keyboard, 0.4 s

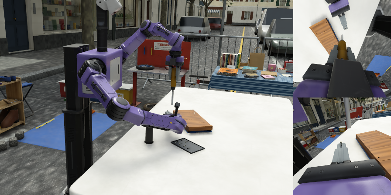R 140 544 1550, -16 7 98, 99 0 16, 2. L 166 334 1581, 0 100 1, -93 0 37, 29. Base. Camera 1392, 1 28 96, 100 -3 0

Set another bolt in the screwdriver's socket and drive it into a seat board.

R> x2 L> a15 f11 s14 x29
